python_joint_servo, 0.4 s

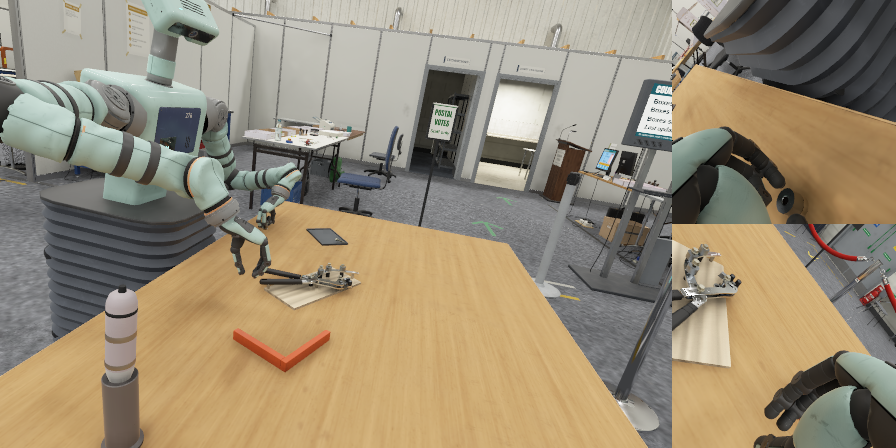R joints 54 91 -59 125 67 -52 65, 468 -297 112, 0 0 -100, 97 26 1, 14, tips 13 26 104, 20 52 106, 5 53 105. L joints 3 36 -1 124 119 -125 -28, 294 239 7, 0 0 -100, 22 98 0, 15, tips 14 -20 91, 14 -58 92, 5 -36 62. Torso joints 206. Base. Camera 739 -945 449, -16 94 -30, 97 21 14
right.servo_j([0.937, 1.588, -1.038, 2.190, 1.173, -0.900, 1.128])
right.gripper.move(0.014)
right.move_thumb(0.013, 0.026, 0.104)
right.move_index(0.020, 0.052, 0.106)
right.move_middle(0.005, 0.053, 0.105)
left.servo_j([0.044, 0.627, -0.014, 2.157, 2.073, -2.178, -0.484])
left.gripper.move(0.015)
left.move_thumb(0.014, -0.020, 0.091)
left.move_index(0.014, -0.058, 0.092)
left.move_middle(0.005, -0.036, 0.062)
torso.move(0.206)
base.move(0.000, 0.000, 0.000)

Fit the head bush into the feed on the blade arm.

right.move_thumb(0.013, 0.026, 0.105)
left.gripper.move(0.006)
left.move_thumb(0.014, -0.024, 0.091)
left.move_index(0.015, -0.050, 0.092)
